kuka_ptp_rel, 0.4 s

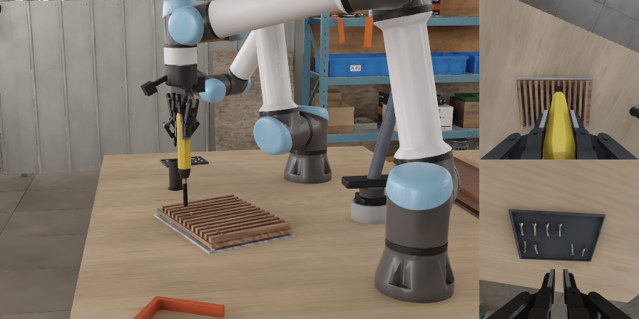R joints -50 9 133 158 98 24, 442 -718 73, 8 -30 -95, 96 26 0, 12. L joints 31 11 92 103 90 52, 475 15 253, 0 0 -100, 36 -93 0, 29. Camera 569 1569 539, -14 -96 -23, -99 15 0

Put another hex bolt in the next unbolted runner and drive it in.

L: PTP_REL {A1 0.63, A2 -0.05, A3 1.07, A4 1.01, A5 0.00, A6 0.63}
L: GRIP(19.4)
